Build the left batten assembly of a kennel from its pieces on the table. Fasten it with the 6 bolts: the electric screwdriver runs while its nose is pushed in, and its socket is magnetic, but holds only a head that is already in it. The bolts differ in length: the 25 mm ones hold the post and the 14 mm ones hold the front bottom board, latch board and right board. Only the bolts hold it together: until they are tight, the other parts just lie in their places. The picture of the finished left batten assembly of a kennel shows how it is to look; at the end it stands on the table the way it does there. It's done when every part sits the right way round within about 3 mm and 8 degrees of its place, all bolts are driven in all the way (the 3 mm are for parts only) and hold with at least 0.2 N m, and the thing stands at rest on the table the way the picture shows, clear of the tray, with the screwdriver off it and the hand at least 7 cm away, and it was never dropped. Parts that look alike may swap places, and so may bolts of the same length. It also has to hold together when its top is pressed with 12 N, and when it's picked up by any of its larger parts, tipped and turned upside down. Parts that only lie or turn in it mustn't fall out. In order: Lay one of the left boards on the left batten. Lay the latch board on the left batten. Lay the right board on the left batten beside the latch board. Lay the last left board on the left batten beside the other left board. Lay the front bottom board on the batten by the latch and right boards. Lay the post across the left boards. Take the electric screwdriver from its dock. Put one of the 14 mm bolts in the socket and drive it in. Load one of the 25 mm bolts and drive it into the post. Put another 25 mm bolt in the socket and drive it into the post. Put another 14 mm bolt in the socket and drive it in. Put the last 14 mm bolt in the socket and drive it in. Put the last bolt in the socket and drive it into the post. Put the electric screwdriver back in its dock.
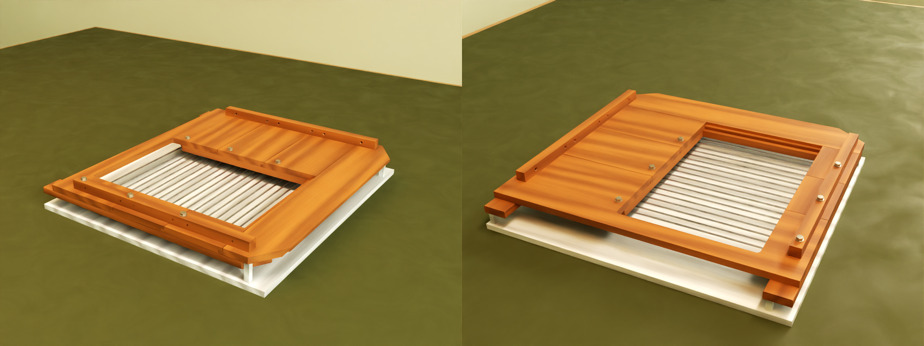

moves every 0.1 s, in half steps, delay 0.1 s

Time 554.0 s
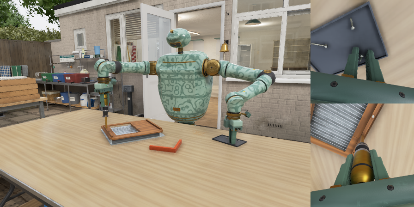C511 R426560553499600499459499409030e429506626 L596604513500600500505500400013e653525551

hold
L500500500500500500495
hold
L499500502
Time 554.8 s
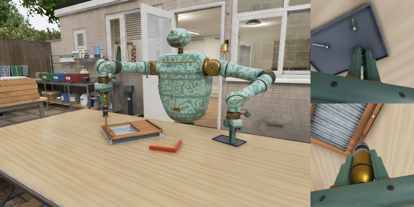C511 R426560553499600499459499409030e429506626 L596604514499600499505499400006e654522551

L509500513
hold
L504500501
L502500501501500498506
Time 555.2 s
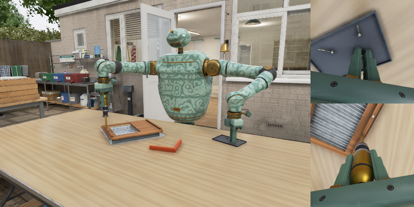C511 R426560553499600499459499409030e429506626 L598604516499600499505499400006e654519551

hold
L498500499500500500500
hold
L500498500
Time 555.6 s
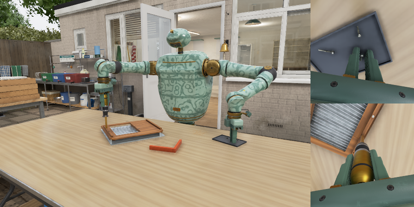C511 R426560553499600499459499409030e429506626 L598604516500600499505499400012e654519551

L498492499
L494484500
L485472500
L479466500
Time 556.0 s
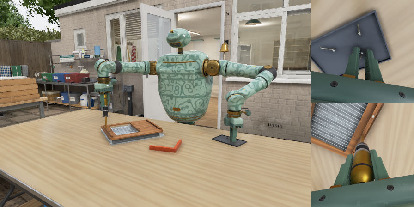C511 R426560553499600499459499409030e429506626 L597600516500600499505499400012e654518551

L482472499
L488482499
hold
hold
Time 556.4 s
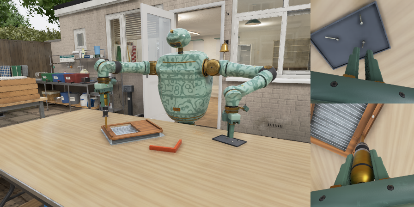C511 R426560553499600499459499409030e429506626 L594596516500600499505499400012e654519550

hold
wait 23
L498502499
L498512499
L500524500
